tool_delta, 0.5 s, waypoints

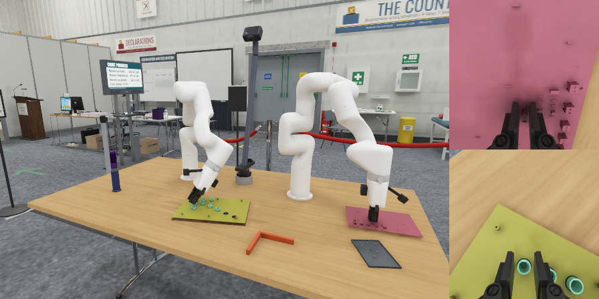R -142 477 1114, -54 82 -18, -32 0 95, 24. L 590 508 990, 0 100 0, -36 0 -93, 12. Camera 547, 0 23 97, 100 1 0

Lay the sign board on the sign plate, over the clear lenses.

L500500500500500500488
